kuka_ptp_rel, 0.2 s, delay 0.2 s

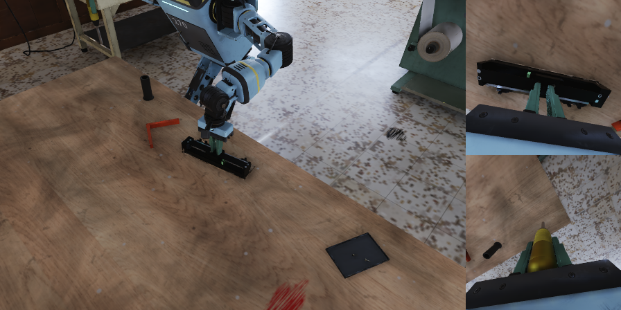R joints 145 63 -87 120 -66 106 82, 398 -290 303, 0 0 -100, -35 -94 0, 35. L joints 116 75 -97 82 90 -79 -162, 487 560 64, 0 0 -100, 20 -98 0, 14. Torso joints 368. Base. Camera 1102 1216 879, -53 -50 -68, -69 73 1

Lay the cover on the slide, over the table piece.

R: PTP_REL {A1 -0.02, A2 -0.06, A3 -0.01, A4 -0.05, A5 -0.01, A6 0.00, A7 0.00}
R: GRIP(25.1)
L: PTP_REL {A1 0.86, A2 0.19, A3 0.88, A4 0.18, A5 -0.01, A6 -1.74, A7 -0.02}
